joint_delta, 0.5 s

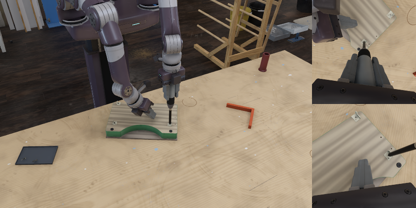R joints -8 76 13 78 81 35 -9, 463 -5 73, 0 57 -82, 86 41 29, 0. L joints -17 61 1 83 -1 34 18, 527 49 207, 2 0 -100, 0 100 0, 32. Torso joints 847. Base. Camera 1332 -429 899, -70 36 -62, 46 89 -1

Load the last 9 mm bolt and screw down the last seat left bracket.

L500507502495500496500490 B500500500
